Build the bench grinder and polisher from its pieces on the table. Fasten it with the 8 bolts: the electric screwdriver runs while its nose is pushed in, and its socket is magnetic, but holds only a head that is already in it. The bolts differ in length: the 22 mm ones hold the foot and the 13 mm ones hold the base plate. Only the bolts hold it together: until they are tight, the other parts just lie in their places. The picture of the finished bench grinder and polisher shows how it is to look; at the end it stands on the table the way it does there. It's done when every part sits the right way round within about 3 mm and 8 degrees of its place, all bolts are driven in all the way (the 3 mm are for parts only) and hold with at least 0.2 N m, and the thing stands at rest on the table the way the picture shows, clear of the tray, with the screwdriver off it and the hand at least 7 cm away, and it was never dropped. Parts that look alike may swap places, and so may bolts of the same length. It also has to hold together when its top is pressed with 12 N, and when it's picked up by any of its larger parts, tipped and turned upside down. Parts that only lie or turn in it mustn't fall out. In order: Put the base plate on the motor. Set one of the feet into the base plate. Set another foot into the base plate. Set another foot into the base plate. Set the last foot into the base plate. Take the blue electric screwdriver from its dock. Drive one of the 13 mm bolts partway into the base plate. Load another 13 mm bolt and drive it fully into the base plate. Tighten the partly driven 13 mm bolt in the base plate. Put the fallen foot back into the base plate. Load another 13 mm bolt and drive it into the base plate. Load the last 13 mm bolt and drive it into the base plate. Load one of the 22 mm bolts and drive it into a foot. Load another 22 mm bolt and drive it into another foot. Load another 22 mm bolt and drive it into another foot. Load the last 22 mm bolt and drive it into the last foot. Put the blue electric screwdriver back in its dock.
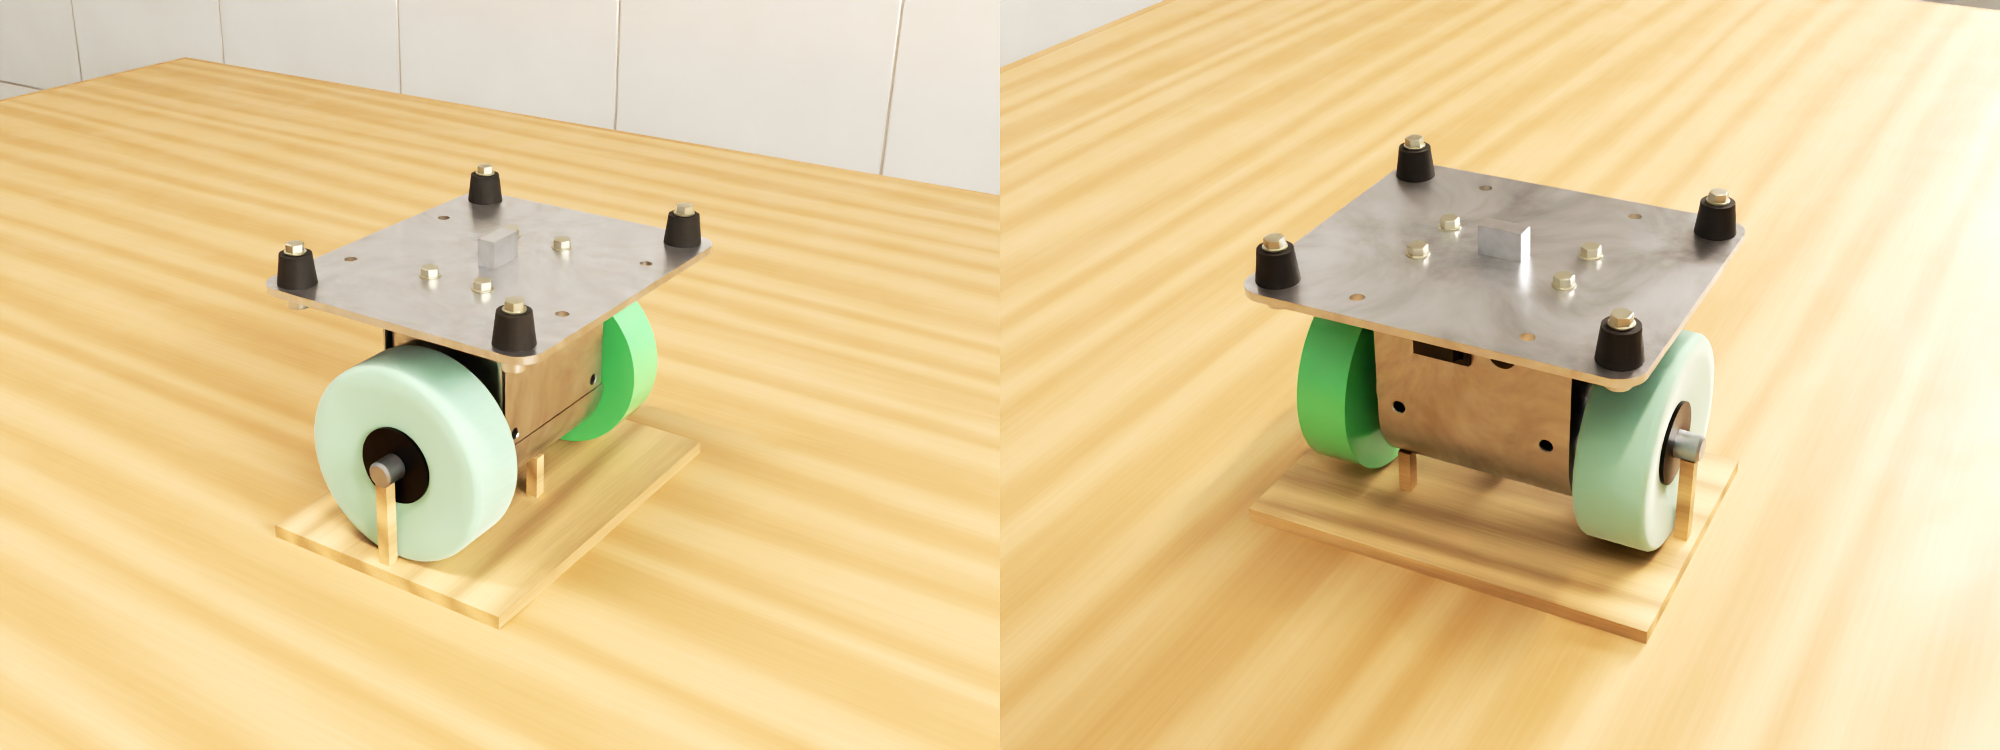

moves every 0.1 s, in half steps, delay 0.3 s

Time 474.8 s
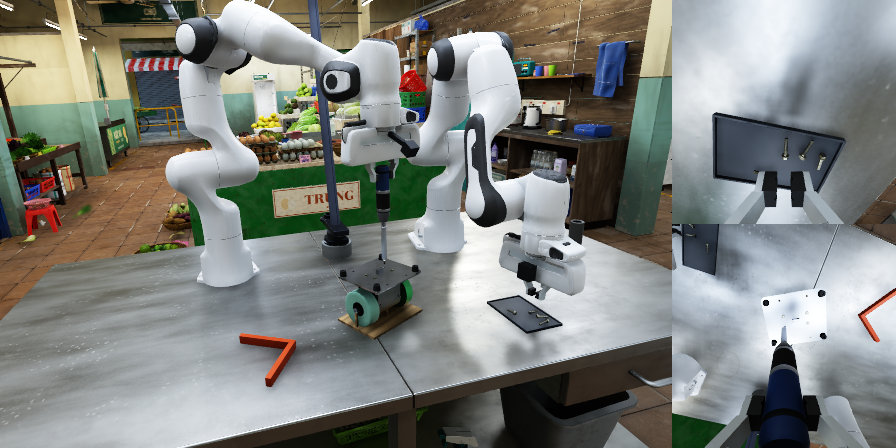C518 R523553489501600500416501445031e422471549 L612626477500600500549500413011e586486546

hold
hold
hold
hold
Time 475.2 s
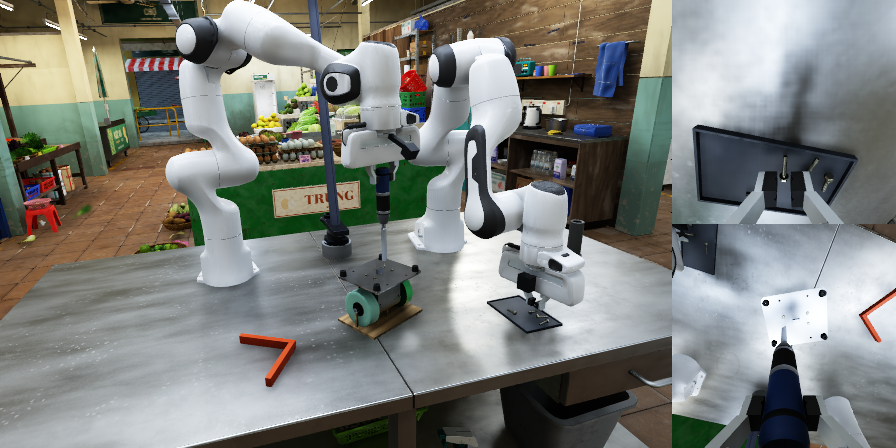C518 R523553489501600500416501445031e423471548 L612631477500600500549500413011e586490541

hold
hold
hold
hold
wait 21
